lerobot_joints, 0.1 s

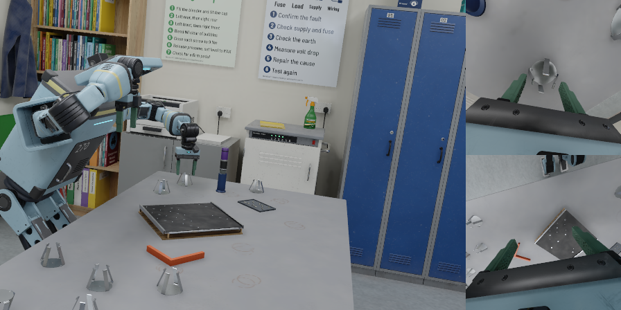R joints 139 50 -66 120 -58 115 -101, 367 -228 353, 1 0 -100, 0 100 0, 110. L joints 113 76 -93 117 -96 82 -21, 427 395 60, 0 1 -100, -88 -48 0, 66. Torso joints 358. Base. Camera 1062 -1913 649, -17 97 -20, 97 20 11
{"right_j1.pos": 139.3, "right_j2.pos": 50.3, "right_j3.pos": -66.4, "right_j4.pos": 119.6, "right_j5.pos": -58.2, "right_j6.pos": 115.2, "right_j7.pos": -100.9, "right_grip.pos": 100, "left_j1.pos": 113.1, "left_j2.pos": 76.5, "left_j3.pos": -92.7, "left_j4.pos": 116.7, "left_j5.pos": -96.3, "left_j6.pos": 81.9, "left_j7.pos": -20.7, "left_grip.pos": 60, "t1.pos": 358.3, "forward.pos": 0.0, "left.pos": 0.0, "turn_left.pos": 0.0}

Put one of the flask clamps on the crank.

{"right_j1.pos": 139.2, "right_j2.pos": 50.3, "right_j3.pos": -66.4, "right_j4.pos": 119.5, "right_j5.pos": -58.2, "right_j6.pos": 115.2, "right_j7.pos": -100.9, "right_grip.pos": 100, "left_j1.pos": 113.1, "left_j2.pos": 76.4, "left_j3.pos": -92.7, "left_j4.pos": 116.7, "left_j5.pos": -96.3, "left_j6.pos": 81.9, "left_j7.pos": -20.7, "left_grip.pos": 23, "t1.pos": 358.3, "forward.pos": 0.0, "left.pos": 0.0, "turn_left.pos": 0.0}
